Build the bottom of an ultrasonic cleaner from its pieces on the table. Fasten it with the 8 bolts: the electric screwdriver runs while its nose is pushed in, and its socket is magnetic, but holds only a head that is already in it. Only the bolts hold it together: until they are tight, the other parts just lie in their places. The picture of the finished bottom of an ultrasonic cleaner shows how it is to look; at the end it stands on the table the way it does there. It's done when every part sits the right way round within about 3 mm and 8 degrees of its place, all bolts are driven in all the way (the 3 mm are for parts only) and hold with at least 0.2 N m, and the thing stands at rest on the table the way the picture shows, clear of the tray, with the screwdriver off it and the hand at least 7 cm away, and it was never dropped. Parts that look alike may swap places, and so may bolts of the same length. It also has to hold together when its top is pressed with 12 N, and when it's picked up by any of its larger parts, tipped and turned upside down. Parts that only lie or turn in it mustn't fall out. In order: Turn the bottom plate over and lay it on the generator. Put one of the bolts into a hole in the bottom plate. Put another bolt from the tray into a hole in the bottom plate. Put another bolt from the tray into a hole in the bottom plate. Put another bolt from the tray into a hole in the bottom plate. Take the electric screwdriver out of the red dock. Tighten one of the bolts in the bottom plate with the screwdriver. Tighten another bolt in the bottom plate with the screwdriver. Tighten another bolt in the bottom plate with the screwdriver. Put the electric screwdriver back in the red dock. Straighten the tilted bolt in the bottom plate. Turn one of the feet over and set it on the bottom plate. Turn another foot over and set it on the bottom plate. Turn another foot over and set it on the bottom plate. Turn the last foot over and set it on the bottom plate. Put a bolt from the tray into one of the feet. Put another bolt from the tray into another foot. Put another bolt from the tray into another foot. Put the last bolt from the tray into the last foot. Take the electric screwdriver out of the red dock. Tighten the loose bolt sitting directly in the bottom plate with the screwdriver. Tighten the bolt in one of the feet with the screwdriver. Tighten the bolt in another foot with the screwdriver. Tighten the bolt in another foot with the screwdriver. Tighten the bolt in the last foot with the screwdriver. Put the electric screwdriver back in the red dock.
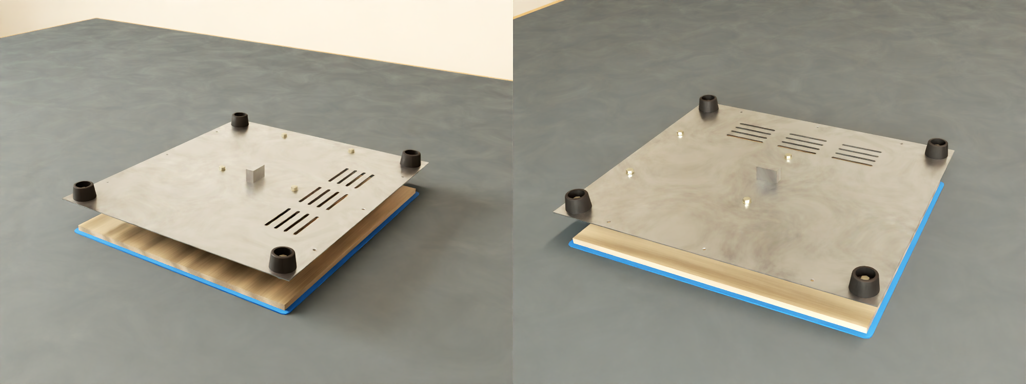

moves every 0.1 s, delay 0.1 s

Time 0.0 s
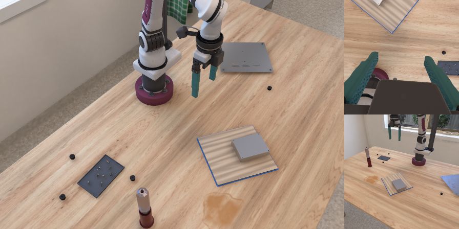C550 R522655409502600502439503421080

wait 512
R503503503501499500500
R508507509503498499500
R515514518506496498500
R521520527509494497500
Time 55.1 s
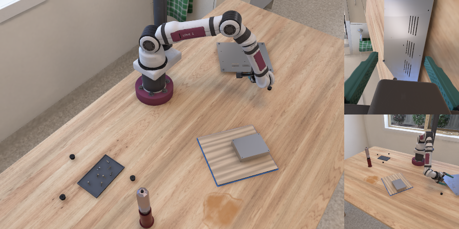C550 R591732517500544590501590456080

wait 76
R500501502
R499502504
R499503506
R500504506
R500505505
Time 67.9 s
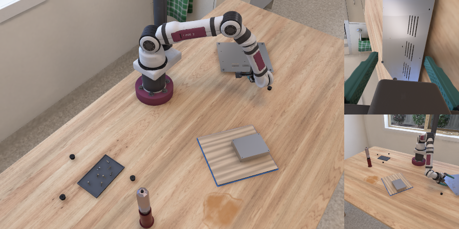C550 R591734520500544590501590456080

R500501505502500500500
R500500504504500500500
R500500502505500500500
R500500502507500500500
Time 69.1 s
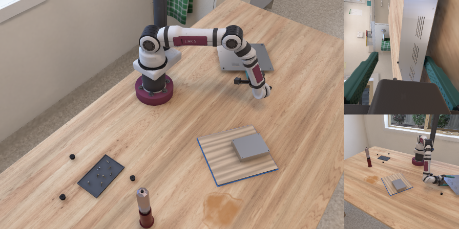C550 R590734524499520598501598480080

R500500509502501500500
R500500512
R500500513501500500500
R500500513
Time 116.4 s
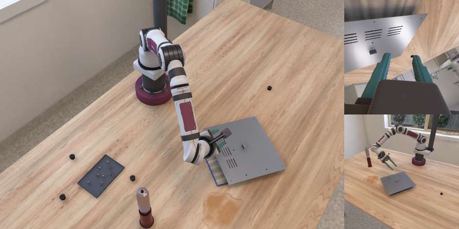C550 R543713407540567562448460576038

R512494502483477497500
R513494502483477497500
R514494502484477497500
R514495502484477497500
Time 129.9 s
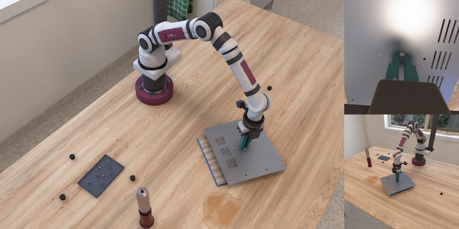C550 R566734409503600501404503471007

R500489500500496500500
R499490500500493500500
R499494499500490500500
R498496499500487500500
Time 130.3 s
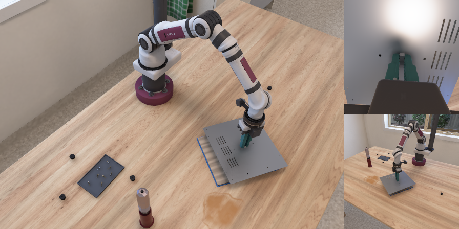C550 R566731409503600501406503466007

R498497500500484500500
R498497500500482500500
R497497499500482500500
R497498499500482500500
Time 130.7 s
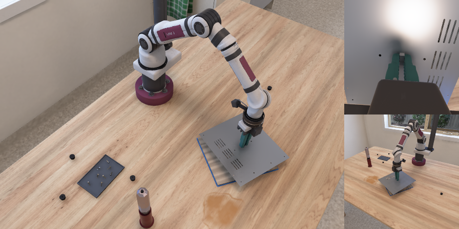C550 R565730408503600501416503445007

R497499499500481500500
R498499500500481501500
R498498500500482500500
R498498499500482500500
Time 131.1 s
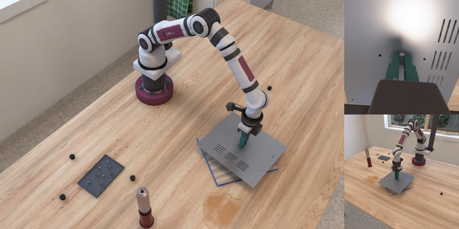C550 R564730407502600502434503425007

R497499499500482500500
R497499499500481500500
R497499499500481500500
R498499499500481500500
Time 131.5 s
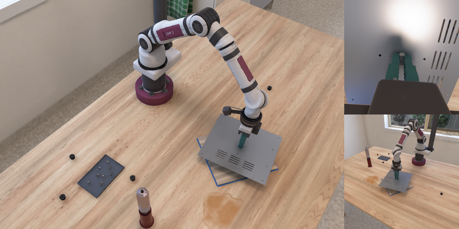C550 R564730406502600502457503410007

R498499500500482501500
R498499500500482500500
R497499500500481500500
R497500499500481500500
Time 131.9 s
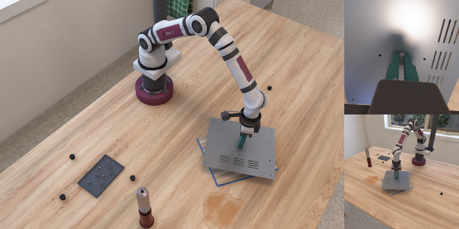C550 R563730406501600502483502401007

R497500499500482500500
R498501499500483500500
R498501500500484500500
R498501500500486501500
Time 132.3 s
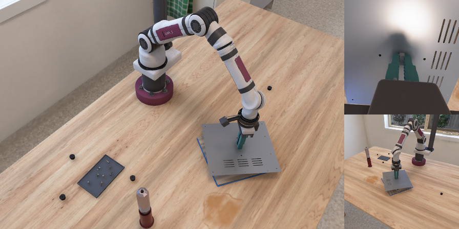C550 R563730405500600502511502401007

R498501500500489500500
R499502500500492500500
R499501500500495500500
R499500500
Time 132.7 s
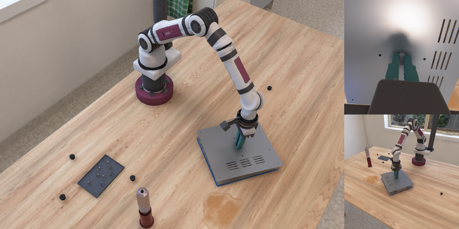C550 R562731405500600502527502404007

hold
hold
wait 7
R500499500500499500500
hold
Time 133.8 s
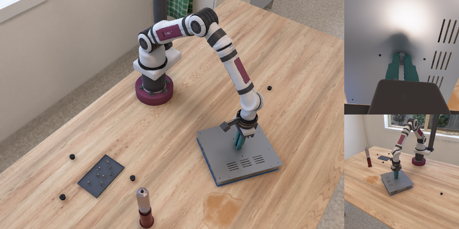C550 R562731405499600502530502405007

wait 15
R500500500
R500502500
R500505500501500500500
R500505500
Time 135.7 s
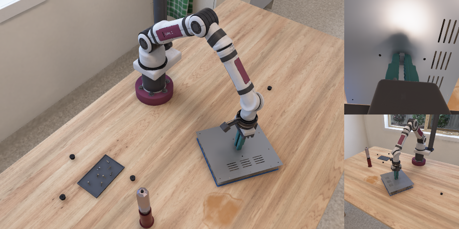C550 R562732405499600502530502405007

R500504500
hold
hold
hold
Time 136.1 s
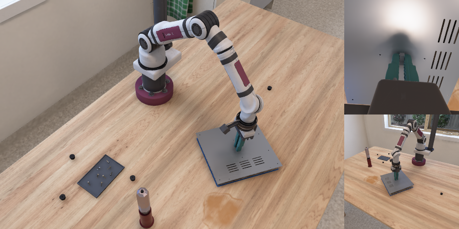C550 R562734405499600503530503405007

hold
hold
hold
hold
hold
hold
hold
hold
hold
hold
hold
hold
hold
hold
hold
hold
hold
hold
hold
hold
hold
hold
hold
R501500500
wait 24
R501501500500500500514
R501501500500500500512
hold
R500501500
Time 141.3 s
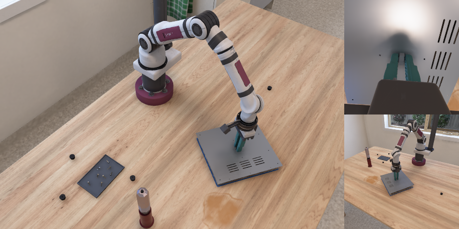C550 R563734405499600503530503405018

hold
hold
hold
hold
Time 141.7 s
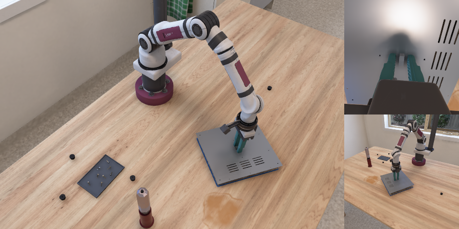C550 R563734405499600503530503405019

hold
hold
hold
hold
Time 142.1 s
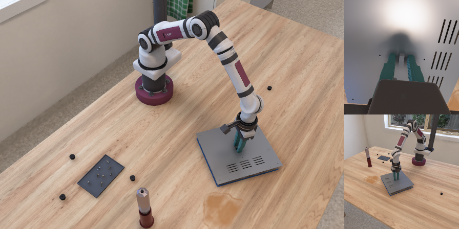C550 R563734405499600503530503405019

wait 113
R500499500
R497493499500502500500
R492486497500504500494
R479485492500510499500
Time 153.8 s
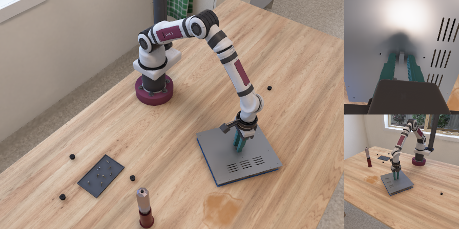C550 R562732405499600503528503404019

R466488488500515499500
R456491485500519499504
R451493485500521500514
R449495486500522500500
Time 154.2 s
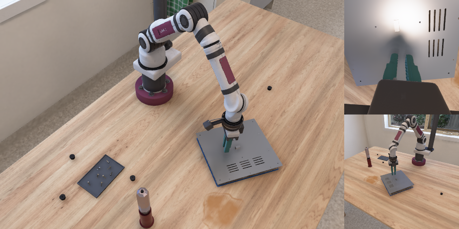C550 R544727399503600503503503400013

R449497488500523500500
R448498488500523500486
R448498488500522500500
R449500487499521500500
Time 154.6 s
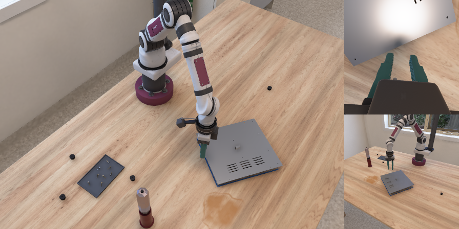C550 R522726395506600501471503404024

R450502487499521501500
R450503487499522501500
R448502487499522500500
R448503487499522500500
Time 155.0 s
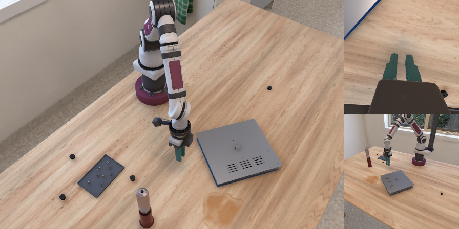C550 R501727390507600499444503417013

R449504486499521500500
R450505485499521500500
R449506486498521500500
R448506487498522501500
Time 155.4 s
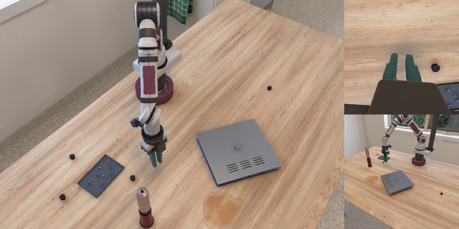C550 R483728386508600496424503435013

R449505488498521501500
R449505487498521500500
R450505486497521500500
R448505486497522500500
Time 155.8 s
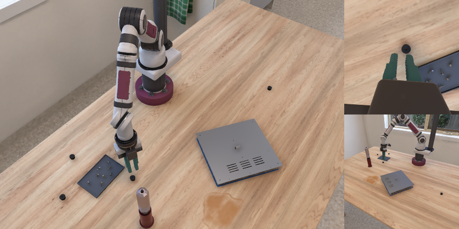C550 R462730381507599491409503460013

R448506488497522500500
R451508490497520500500
R456511492497517500500
R470514495498512501500
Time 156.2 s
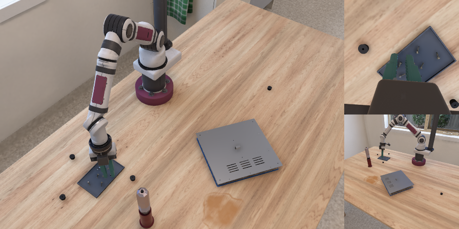C550 R442733378505599486401503487013

R485515498499506501500
R495510499
hold
R499501500
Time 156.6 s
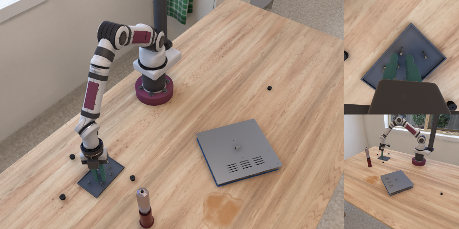C550 R436738377504599485400503495013

hold
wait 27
R501504500500501500500
R501508499
R501509500
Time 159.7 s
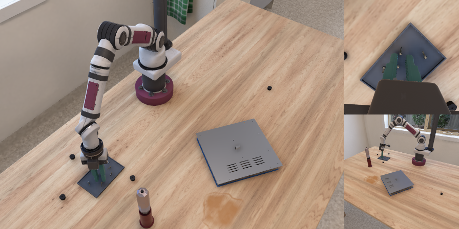C550 R436739377503599484400503496013

R501507500
hold
hold
R500500500500500500487
